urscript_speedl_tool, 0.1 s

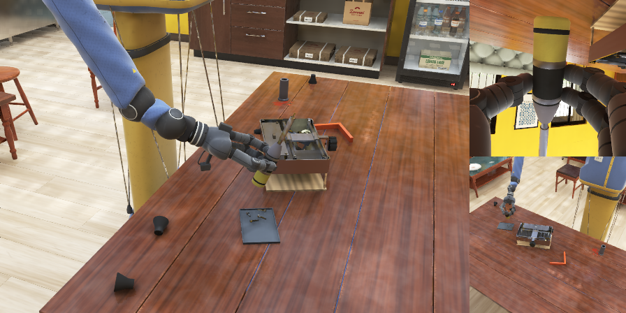R 85 574 1017, 90 43 9, -12 4 99, 31, tips 0 -27 176, 15 26 178, -15 26 178. Base. Camera 757, 0 48 87, 100 -1 0

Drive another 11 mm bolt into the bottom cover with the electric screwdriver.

speedl(in_tool([-0.025, 0.032, -0.009, -0.02, -0.09, 0.71]), a=5)
rq_move(227)
set_thumb([0.000, 0.000, 0.000])
set_index([0.000, 0.000, 0.000])
set_middle([0.000, 0.000, 0.000])
set_base([0.000, 0.000, 0.00])
